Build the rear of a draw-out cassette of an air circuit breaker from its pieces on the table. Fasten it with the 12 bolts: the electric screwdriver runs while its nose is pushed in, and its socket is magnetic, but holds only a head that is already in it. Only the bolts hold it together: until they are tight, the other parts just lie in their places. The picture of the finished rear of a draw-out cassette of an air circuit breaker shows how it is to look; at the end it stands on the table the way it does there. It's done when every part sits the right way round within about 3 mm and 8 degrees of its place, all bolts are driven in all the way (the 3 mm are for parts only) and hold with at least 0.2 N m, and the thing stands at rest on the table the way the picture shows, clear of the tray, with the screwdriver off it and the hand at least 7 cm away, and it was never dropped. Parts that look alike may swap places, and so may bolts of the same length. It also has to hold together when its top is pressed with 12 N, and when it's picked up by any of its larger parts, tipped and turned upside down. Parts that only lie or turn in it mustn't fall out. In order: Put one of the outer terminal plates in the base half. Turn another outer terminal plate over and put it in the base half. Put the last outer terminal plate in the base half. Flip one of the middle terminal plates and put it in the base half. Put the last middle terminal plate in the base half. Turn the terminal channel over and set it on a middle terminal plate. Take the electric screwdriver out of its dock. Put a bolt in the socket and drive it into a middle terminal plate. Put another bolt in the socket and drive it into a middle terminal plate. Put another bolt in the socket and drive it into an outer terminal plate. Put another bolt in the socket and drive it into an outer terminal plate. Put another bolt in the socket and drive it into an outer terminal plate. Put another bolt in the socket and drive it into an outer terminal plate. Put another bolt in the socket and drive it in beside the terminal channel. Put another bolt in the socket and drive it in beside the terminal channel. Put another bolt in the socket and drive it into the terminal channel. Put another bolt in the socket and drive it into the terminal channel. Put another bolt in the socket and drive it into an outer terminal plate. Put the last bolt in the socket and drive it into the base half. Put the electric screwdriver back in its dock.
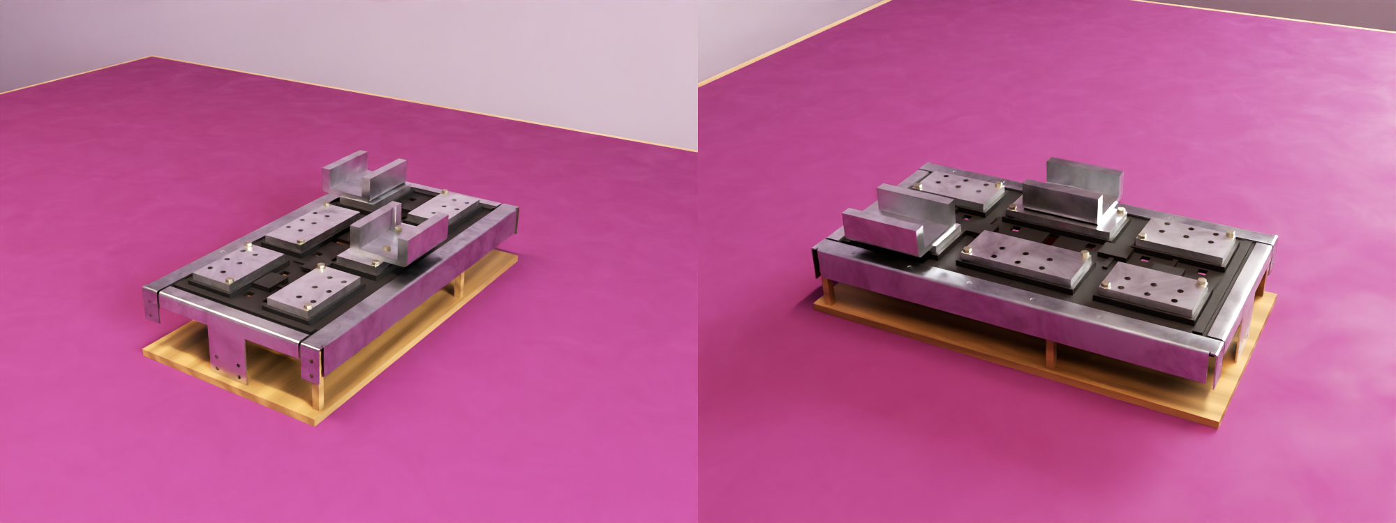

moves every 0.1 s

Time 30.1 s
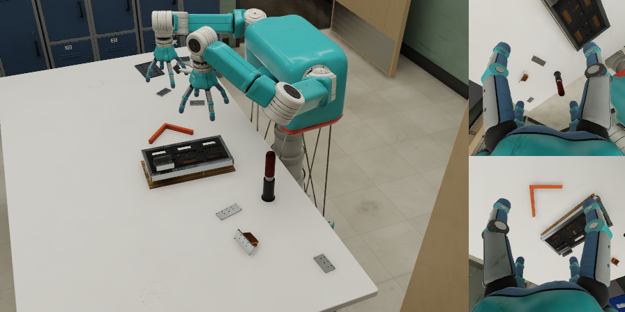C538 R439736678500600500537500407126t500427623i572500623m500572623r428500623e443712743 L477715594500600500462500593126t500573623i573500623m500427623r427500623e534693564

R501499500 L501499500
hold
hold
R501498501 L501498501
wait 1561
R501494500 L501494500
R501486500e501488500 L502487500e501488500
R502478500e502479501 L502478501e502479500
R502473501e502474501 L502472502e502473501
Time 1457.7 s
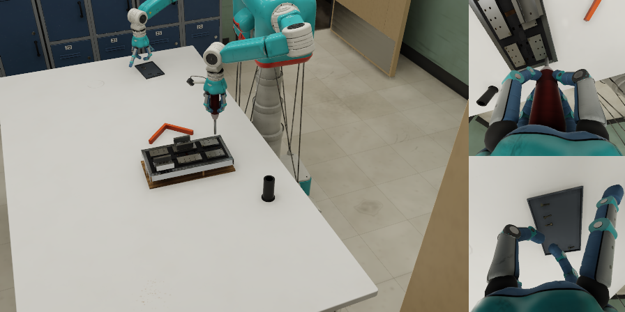C538 R391793821500600500590500456013t500487611i592500612m500513611r404500609e440723872 L483755656498600501428498569026t500520622i520500622m500481622r481500622e552681640

L500491500t501472482i460497468m506540468r534497475
Lt501472482i460497468m506540467r534497475
Lt501472482i460497468m506540467r534497475
Lt501472482i460497468m506540468r534497475
Lt501472482i460497468m506540468r534497475
Lt501472482i460497468m506540468r534496475
Lt501472482i460497468m506540467r534496475
Lt501472482i460497468m506540467r534496475
Lt501472482i460497468m506540468r534496475
Lt501472482i460497468m506540468r534496475
Lt501472482i460497468m506540468r534496475
Lt501472482i460497468m506540467r534496475
Lt501472482i460497468m506540467r534496475
Lt501472482i460497468m506540468r534496475
Lt501472482i460497468m506540468r534496475
Lt501473482i460497468m506540468r534496475
Lt501473482i460497468m506540468r534496475
Lt501472482i460497468m506540467r534496475
Lt501472482i460497468m506540467r534496475
Lt501472482i460497468m506540468r534496475
Lt501472482i460497468m506540468r534496475
Lt501473482i460497468m506540468r534496475
Lt501473482i460497468m506540468r534496475
Lt501473482i460497468m506540468r534496475
Lt501472482i460497468m506540468r534496475
Lt501472482i460497468m506540467r534496475
Lt501473482i460497468m506540468r534496475
Lt501473482i460497468m506540468r534496475
Lt501473482i460497468m506540468r534496475
Lt501472482i460497468m505540468r534496475
Lt501473482i460497468m505540468r534496475
Lt501473482i460497468m505540468r534496475
Lt501473482i460497468m505540468r534496475
Lt501473482i460497468m505540468r534496475
Lt501473482i460497468m505540468r534496475
Lt501473482i460497468m505540468r534496475
Lt501473482i460497468m505540468r534496475
Lt501473482i460497468m505540468r534496475
Lt501473482i460497467m505540467r534496475
Lt501473482i460497467m505540467r534496475
Lt501473482i460497468m505540468r534496475
Lt501473482i461497468m505540468r534496475
Lt501473482i460497468m505540468r534496475
Lt501473482i460497467m505540467r534496475
Lt501473482i460497467m505540467r534496475
Lt501473482i460497468m505540468r534496475
Lt501473482i461497468m505540468r534496475
Lt501473482i460497468m505540468r534496475
Lt501473482i460497467m505540467r534496475
Lt501473482i460497467m505540467r534496475
Lt501473482i460497468m505540468r534496475
Lt501473482i461497468m505540468r534496475
Lt501473482i460497468m505540468r534496475
Lt501473482i460497467m505540467r534496475
Lt501473482i460497467m505540467r534496475
Lt501473482i460497468m505540468r534496475
Lt501473482i461497468m505540468r534496475
Lt501473482i460497468m505540468r534496475
Lt501473482i460497467m505540467r534496475
Lt501473482i460497467m505540467r534496475
Lt501473482i460497468m505540468r534496475
Lt501473482i460497468m505540468r534496475
Lt501473482i460497468m505540468r534496475
Lt501473482i460497467m505540467r534496475
Lt501473482i460497467m505540467r534496475
Lt501473482i460497468m505540468r534496475
Lt501473482i460497468m505540468r534496475
Lt501473482i460497467m505540467r534496475
Lt501473482i460497467m505540467r534496475
Lt501473482i460497468m505540468r534496475
Lt501473482i460496468m505540468r534496475
Lt501473482i460496467m505540467r534496475
Lt501473482i460496467m505540467r534496475
Lt501473482i460496467m505540467r534496475
Lt501473482i460496468m505540468r534496475
Lt501473482i460496468m505540468r534496475
Lt501473482i460496467m505540467r534496475
Lt501473482i460496467m505540467r534496475
Lt501473482i460496467m505540467r534496475
Lt501473482i460496468m505540468r534496475
Lt501473482i460496468m505540468r534496475
Lt501473482i460496467m505540467r534496475
Lt501473482i460496467m505540467r534496475
Lt501473483i460496468m505540468r534496475
Lt501473483i460496468m505540468r534496475
Lt501473482i460496467m505540467r534496475
Lt501473482i460496467m505540467r534496475
Lt501473482i460496467m505540467r534496475
Lt501473483i460496468m505540468r534496475
Lt501473483i460496468m505540468r534496475
Lt501473482i460496467m505540468r534496475
Lt501473482i460496467m505540467r534496475
Lt501473482i460496467m505540467r534496475
Lt501473483i460496468m505540468r534496475
Lt501473483i460496468m505540468r534496475
Lt501473482i460496467m505540467r534496475
Lt501473482i460496467m505540467r534496475
Lt501473482i460496467m505540468r534496475
Lt501473483i460496468m505540468r534496475
Lt501473483i460496468m505540468r534496475
Lt501473482i460496467m505540467r534496475
Lt501473482i460496467m505540467r534496475
Lt501473482i460496467m505540467r534496475
Lt501473482i460496467m505540468r534496475
Lt501473482i460496467m505540468r534496475
Lt501473483i460496468m505540468r534496475
Lt501473482i460496467m505540467r534496475
Lt501473482i460496467m505540467r534496475
Lt501473482i460496467m505540467r535496475
Lt501473482i460496467m505540468r535496475
Lt501473483i460496468m505540468r535495475
Lt501473483i460496468m505540468r535495475
Lt501473483i460496467m505540468r535495475
Lt501473483i460496467m505540468r535495475
Lt501473483i460496467m505540468r535495475
Lt501473482i460496467m505540467r535495474
Lt501473482i460496467m505540467r535495474
Lt501473483i460496467m505540468r535495475
Lt501473483i460496467m505540468r535495475
Lt501473483i460496467m505540468r535495475
Lt501473482i460496467m505540467r535495474
Lt501473482i460496467m505540467r535495474
Lt501473483i460496467m505540468r535495475
Lt501473483i460496467m505540468r535495475
Lt501473483i460496467m505540468r535495475
Lt501473482i460496467m505540467r535495474
Lt501473482i460496467m505540467r535495474
Lt501473483i460496467m505540468r535495475
Lt501473483i460496467m505540468r535495475
Lt501473483i460496467m505540468r535495475
Lt501473482i460496467m505540467r535495474
Lt501473482i460496467m505540467r535495474
Lt501473483i460496467m505540468r535495475
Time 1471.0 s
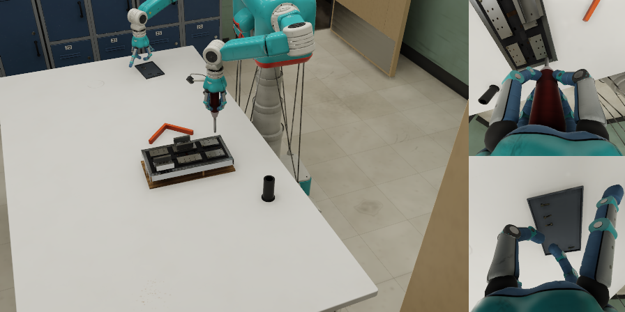C538 R391793821500600500590500456013t500487611i592500612m500513611r404500609e440723872 L483754656498600501428498569026t500520622i520500622m500481622r481500622e552680640

Lt501473483i460496467m505540468r535495475
Lt501473483i460496467m505540468r535495475
Lt501473482i460496467m505540467r535495474
Lt501473482i460496467m505540467r535495474
Lt501473483i460496467m505540468r535495475
Lt501473483i460496467m505540468r535495475
Lt501473483i460496467m505540468r535495475
Lt501473483i460496467m505540468r535495475
Lt501473483i460496467m505540468r535495475
Lt501473483i460496467m505540468r535495475
Lt501473483i460496467m505540468r535495475
Lt501473483i460496467m505540468r535495475
Lt501473483i460496467m505540468r535495475
Lt501473483i460496467m505540468r535495475
Lt501473483i460496467m505540468r535495475
Lt501473482i460496467m505540467r535495474
Lt501473482i460496467m504540467r535495474
Lt501473483i460496467m505540468r535495474
Lt501473483i460496467m505540468r535495474
Lt501473483i460496467m504540468r535495474
Lt501473482i460496467m504540467r535495474
Lt501473482i460496467m504540467r535495474
Lt501473483i460496467m504540468r535495474
Lt501473483i460496467m504540468r535495474
Lt501473483i460496467m504540468r535495474
Lt501473482i460496467m504540467r535495474
Lt501473483i460496467m504540467r535495474
Lt501473483i460496467m504540468r535495474
Lt501473483i460496467m504540468r535495474
Lt501473483i460496467m504540468r535495474
Lt501473483i460496467m504540467r535495474
Lt501473483i460496467m504540467r535495474
Lt501473483i460496467m504540468r535495474
Lt501473483i460496467m504540468r535495474
Lt501473483i460496467m504540468r535495474
Lt501473483i460496467m504540468r535495474
Lt501473483i460496467m504540468r535495474
Lt501473483i460496467m504540468r535495474
Lt501473483i460496467m504540468r535495474
Lt501473483i460496467m504540468r535495474
Lt501473483i460496467m504540468r535495474
Lt501473483i460496467m504540468r535495474
Lt501473483i460496467m504540468r535495474
Lt501473483i460496467m504540468r535495474
Lt501473483i460496467m504540468r535495474
Lt501473483i460496467m504540468r535495474
Lt501473483i460496467m504540468r535495474
Lt501473483i460496467m504540468r535495474
Lt501473483i460496467m504540468r535495474
Lt501473483i460496467m504540468r535495474
Lt501473483i460496467m504540468r535495474
Lt501473483i460496467m504540468r535495474
Lt501473483i460496467m504540468r535495474
Lt501473483i460496467m504540468r535495474
Lt501473483i460496467m504540468r535495474
Lt501473483i460496467m504540468r535495474
Lt501473483i460496467m504540468r535495474
Lt501473483i460496467m504540468r535495474
Lt501473483i460496467m504540468r535495474
Lt501473483i460496467m504540468r535495474
Lt501473483i460496467m504540468r535495474
Lt501473483i460496467m504540468r535495474
Lt501473483i460496467m504540468r535495474
Lt501473483i460496467m504540468r535495474
Lt501473483i460496467m504540468r535495474
Lt501473483i460496467m504540468r535495474
Lt501473483i460496467m504540468r535495474
Lt501473483i460496467m504540468r535495474
Lt501473483i460496467m504540468r535495474
Lt501473483i460496467m504540468r535495474
Lt501473483i460496467m504540468r535495474
Lt501473483i460496467m504540468r535495474
Lt501473483i460496467m504540468r535495474
Lt501473483i460496467m504540468r535495474
Lt501473483i460496467m504540468r535495474
Lt501473483i460496467m504540468r535495474
Lt501473483i460496467m504540468r535495474
Lt501473483i460496467m504540468r535495474
Lt501473483i460496467m504540468r535495474
Lt501473483i460496467m504540468r535495474
Lt501473483i460495467m504540468r535495474
Lt501473483i460495467m504540468r535495474
Lt501473483i460495467m504540468r535495474
Lt501473483i460495467m504540468r535495474
Lt501473483i460495467m504540468r535495474
Lt501473483i460495467m504540468r535495474
Lt501473483i460495467m504540468r535495474
Lt501473483i460495467m504540468r535495474
Lt501473483i460495467m504540468r535495474
Lt501473483i460495467m504540468r535495474
Lt501473483i460495467m504540468r535495474
Lt501473483i460495467m504540468r535495474
Lt501473483i460495467m504540468r535495474
Lt501473483i460495467m504540468r535495474
Lt501473483i460495467m504540468r535495474
Lt501473483i460495467m504540468r535495474
R502499499500503500500 Lt501473483i460495467m504540468r535495474
R503499497500507500500 Lt501473483i460495467m504540468r535495474
R505498494500514500500 Lt501473483i460495467m504540468r535495474
R507497490500523500500 Lt501473483i460495467m504540468r535495474
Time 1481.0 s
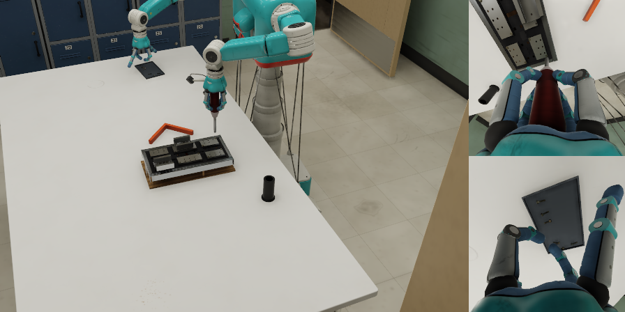C538 R392793819501600500581500442013t500487611i592500612m500513611r404500609e440723871 L483754656498600501428498569026t500520622i520500622m500481622r481500622e552680640

R509498486500532500500 Lt501473483i460495467m504540468r535495474
R511498483500539500500 Lt501473483i460495467m504540468r535495474
R512497483500540500500 Lt501473483i460495467m504540468r536495474
R511498485500536500500 Lt501473483i460495467m504540468r536495474
R508499489500528500500 Lt501473483i460495467m504540468r536495474
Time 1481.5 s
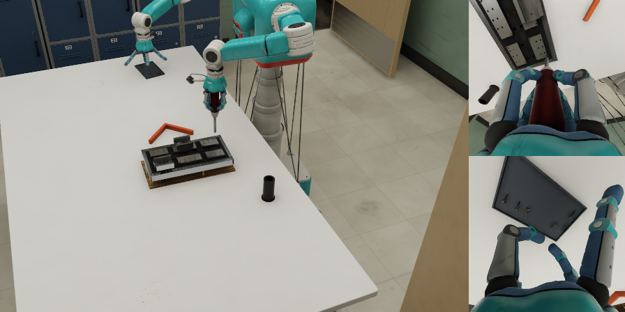C538 R397793810501600500527500404013t500487611i592500612m500513611r404500609e440726868 L483754656498600501428498569026t500520622i520500622m500481622r481500622e552680640

R506498493500519500500 Lt501473483i460495467m504540467r536495473
R504498496500510500500 Lt501473483i460495467m504540467r536495473
R502498499500504500500 Lt501473483i460495467m504540468r536495474
Lt501473483i460495467m504540468r536495473
Lt501473483i460495467m504540468r536495474
Lt501473483i460495467m504540467r536495473
Lt501473483i460495467m504540467r536495473
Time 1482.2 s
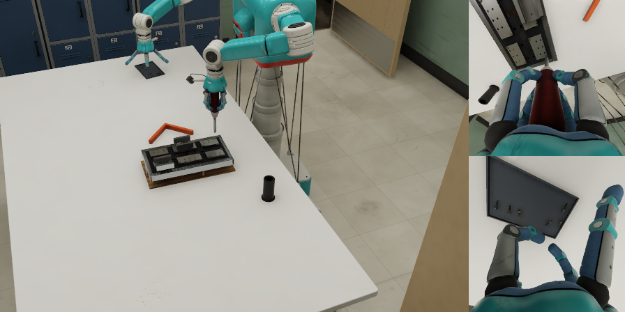C538 R398793809501600500514500401013t500487611i592500612m500513611r404500609e440727867 L483754656498600501428498569026t500520622i520500622m500481622r481500622e552680640

Lt501473483i460495467m504540468r536495473
Lt501473483i460495467m504540468r536494473
Lt501473483i460495467m504540468r536494473
Lt501473483i460495467m504540467r536494473
Lt501473483i460495467m504540467r536494473
Lt501473483i460495467m504540468r536494473
Lt501473483i460495467m504540468r536494473
Lt501473483i460495467m504540468r536494473
Lt501473483i460495467m504540467r536494473
Lt501473483i460495467m504540467r536494473
Lt501473483i460495467m504540468r536494473
Lt501473483i460495467m504540468r536494473
Lt501473483i460495467m503540468r536494473
Lt501473483i460495467m503540468r536494473
Lt501473483i460495467m503540468r536494473
Lt501473483i460495467m503540468r536494473
Lt501473483i460495467m503540468r536494473
Lt501473483i460495467m503540468r536494473
Lt501473483i460495467m503540468r536494473
Lt501473483i460495467m503540468r536494473
Lt501473483i460495467m503540468r536494473
Lt501473483i460495467m503540468r536494473
Lt501473483i460495467m503540468r536494473
Lt501473483i460495467m503540468r536494473
Lt501473483i460495467m503540468r536494473
Lt501473483i460495467m503540468r536494473
Lt501473483i460495467m503540468r536494473
Lt501473483i460495467m503540468r536494473
Lt501473483i460495467m503540468r536494473
Lt501473483i460495467m503540468r536494473
Lt501474483i460495467m503540468r536494473
Lt501474483i460495467m503540468r536494473
Lt501473483i460495467m503540467r536494473
Lt501473483i460495467m503540467r536494473
Lt501473483i460495467m503540468r536494473
Lt501473483i460495467m503539468r536494473
Lt501473483i460495467m503540468r536494473
Lt501473483i460495467m503540468r536494473
Lt501473483i460495467m503540468r536494473
Lt501473483i460495467m503540468r536494473
Lt501473483i460495467m503540468r536494473
Lt501473483i460495467m503540468r536494473
Lt501473483i460495467m503540468r536494473
Lt501474483i460495467m503540468r536494473
Lt501474483i460495467m503540468r536494473
Lt501473483i460495467m503540467r536494473
Lt501473483i460495467m503540467r536494473
Lt501473483i460495467m503540468r536494473
Lt501473483i460495467m503539468r536494473
Lt501474483i460495467m503540468r536494473
Lt501474483i460495467m503540468r536494473
R501500501 Li460495467m503540468r536494473
R501502501 Li460495467m503540468r536494473
R501506501 Li460495467m503540468r536494473
R501510500499500501500 Li460495467m503540468r536494473
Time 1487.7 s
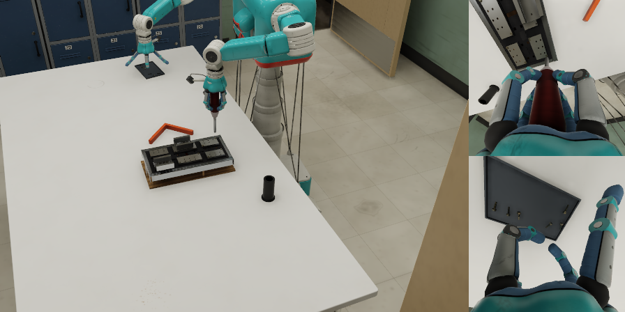C538 R398795809500600500514499401013t500487611i592500612m500513611r404500609e440728867 L483754656498600501428498569026t500521622i520500622m500481622r481500622e552680640

R501514500 Li460495467m503540468r536494473
R501516501 Li460495467m503540468r536494473
R501516501500499500500 Li460495467m503540468r536494473
R501514501 Li460495467m503540468r536494473
R501510501 Li460495467m503540468r536494473
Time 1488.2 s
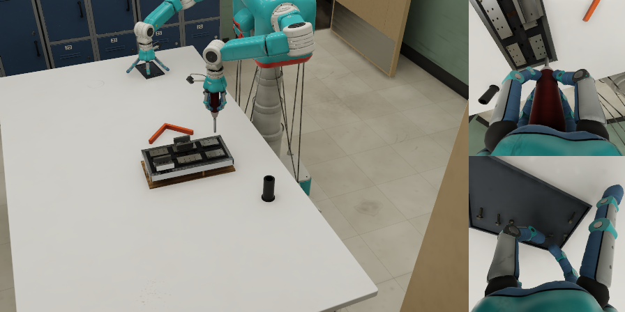C538 R398804809500600499515499401013t500487611i592500612m500513611r404500609e441732865 L483754656498600501428498569026t500521622i520500622m500481622r481500622e552680640

R501506501 Li460495467m503540468r536494473
R501503500 Li460495467m503540468r536494473
R501502500 Li460495467m503540468r536494473
Li460495467m503540468r536494473
Li460495467m503540468r536494473
Li460495467m503540468r536494473
Li460495467m503540468r536494473
R500498501 Li460495467m503540468r536494473
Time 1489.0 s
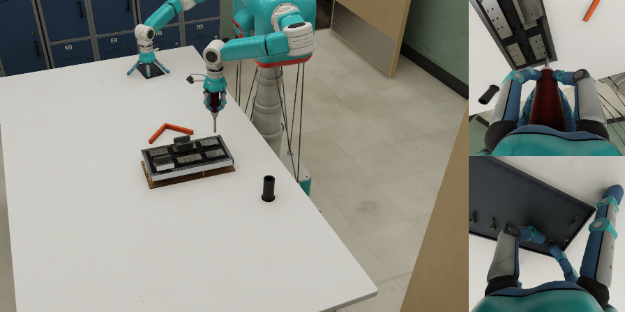C538 R399807809500600499515499401013t500487611i592500612m500513611r404500609e442733865 L483754656498600501428498569026t500521622i520500622m500481622r481500622e552680640

Li460495467m503540468r536494473
Li460495467m503540468r536494473
Li460495467m503540468r536494473
R501499500 Li460495467m503540468r536494473
R501501500 Li460495467m503540468r536494473
R501502500 Li460495467m503540468r536494473
R501503501 Li460495467m503540468r536494473
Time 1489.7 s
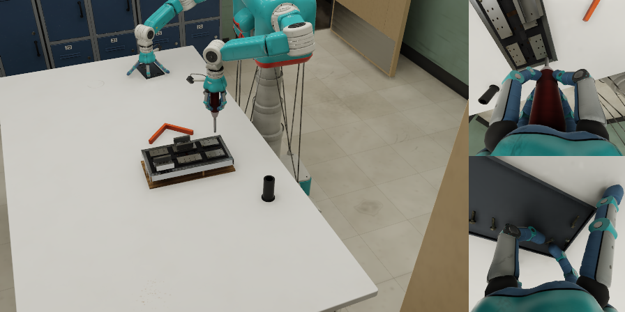C538 R398807809500600499515499401012t500487610i592500612m500512611r404500609e442733864 L483754656498600501428498569026t500521622i520500622m500481622r481500622e552680640

R501503501 Li460495467m503540468r536494473
Rm500501501 Li460495467m503540468r536494473
R501503501500500500500t500499502 Li460495467m503540468r536494473
Rm500502502 Li460495467m503540468r536494473
Li460495467m503540468r536494473
Li460495467m503540468r536494473
Rt500498503i502500498 Li460495467m503540468r536494473
Li460495467m503540468r536494473
Rm500503502 Li460495467m503540468r536494473
Rt500498503i502500498m500503502 Li460495467m503540468r536494473
Ri503500497m500503503 Li460495467m503540468r536494473
Rt500497504i504500497 Li460495467m503540468r536494473
Ri505500496 Li460495467m503540468r536494473
Li460495467m503540468r536494473
Li460495467m503540468r536494473
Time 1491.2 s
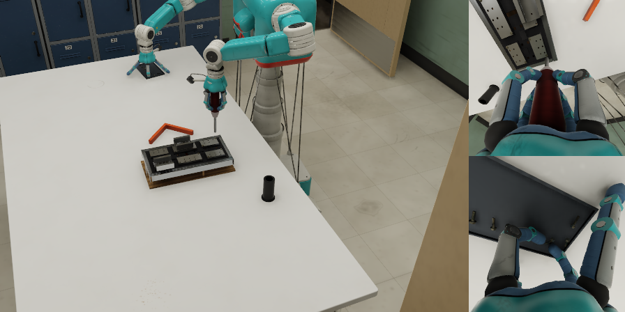C538 R398807809499600499515499401011t500488611i595500610m500512611r404500609e442733864 L483754656498600501428498569026t500521622i520500622m500481622r481500622e552680640

Rt500496504m500504503 Li460495467m503540468r536494473
Li460495467m503540468r536494473
Li460495467m503540468r536494473
Li460495467m503540468r536494473
Rt500495504 Li460495467m503540468r536494473
Li460495467m503540468r536494473
Li460495467m503540468r536494473
Rm500505503 Li460495467m503540468r536494473
Li460495467m503540468r536494473
Li460495467m503540468r536494473
Rt500495504 Li460495467m503540468r536494473
Li460495467m503540468r536494473
Rt500494505 Li460495467m503540468r536494473
Rm500504504 Li460495467m503540468r536494473
Li460495466m503540467r536494472
Li460495466m503540467r536494472
Li460495467m503540468r536494473
Rm500505503 Li460495467m503540467r536494472
Li460495467m503540468r536494473
Li460495467m503540468r536494473
Li460495467m503540468r536494473
R501503502 Li460495466m503540467r536494472
R501502502 Li460495466m503540467r536494472
R502501502 Li460495467m503540467r536494472
R502500502m500504502 Li460495467m503540467r536494472
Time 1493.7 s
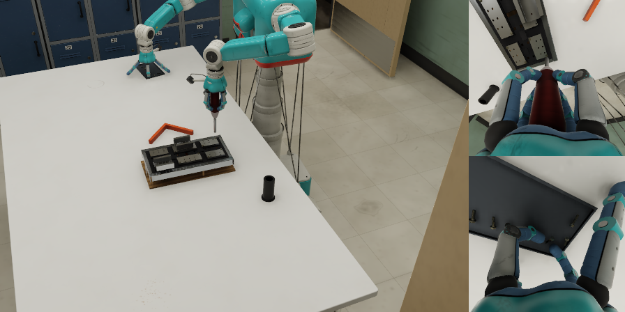C538 R398807809499600499515499401015t500486612i596500609m500515612r404500609e442733865 L483754656498600501428498569026t500521622i520500622m500481622r481500622e552681640

Rt500495503 Li460495467m503540468r536494473
R502501502m500502501 Li460495467m503540468r536494473
Rt500496502m500501500 Li460495467m503540468r536494473
Rt500497502m500499500 Li460495466m502540467r536494472
Rt500498502 Li460495466m502540467r536494472
Rt500498501 Li460495467m502540468r536494472
Rt500499501m500498499 Li460495467m502540468r536494472
Li460495467m502540468r536494472
Rt500500501m500498499 Li460495466m502540467r536494472
R502502501 Li460495466m502540467r536494472
Rt500500501 Li460495467m502540468r536494472
R502502500 Li460495467m502540468r536494472
Li460495467m502540468r536494472
R502502500 Li460495466m502540467r536494472
Li460495466m502540467r536494472
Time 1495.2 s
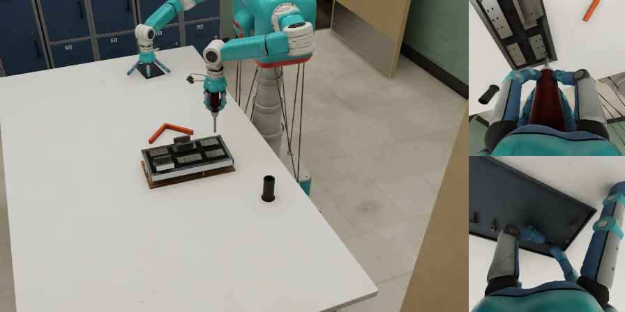C538 R399807809499600499515499401013t500487611i596500609m500513611r404500609e442733865 L483754656498600501428498569026t500521622i520500622m500481622r481500622e552680640

Rt500500501 Li460495467m502540468r536494472
Li460495467m502540468r536494472
Li460495467m502540468r536494472
Li460495466m502540467r536494472
Rt500501501m500498500 Li460495466m502540467r536494472
Rt500504500m500495500 Li460495467m502540468r536494472
Rt500504500 Li460495467m502540468r536494472
R501502501t500504500m500495500 Li460495467m502540468r536494472
R501502501t500504501m500496501 Li460495466m502540467r536494472
